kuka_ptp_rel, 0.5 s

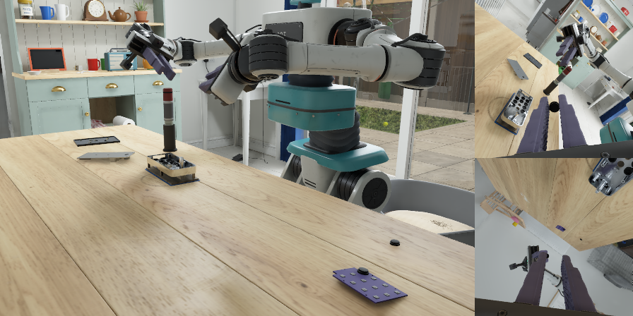R joints 78 44 -71 92 -45 55 -88, 498 -5 1036, -2 93 -36, -86 -20 -47, 24. L joints 69 68 -65 81 -24 80 -34, 475 232 1026, 0 -97 -24, -65 -19 74, 16. Torso joints 290. Base. Camera 849 1120 1112, -43 -86 -26, -90 45 0

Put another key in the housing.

R: PTP_REL {A1 -10.46, A2 -8.94, A3 6.68, A4 -0.78, A5 5.69, A6 -11.40, A7 -7.94}
L: PTP_REL {A1 -3.21, A2 -3.94, A3 -1.93, A4 10.22, A5 14.49, A6 -21.89, A7 1.90}
L: GRIP(10.7)
SET_torso({t1 -6.3})
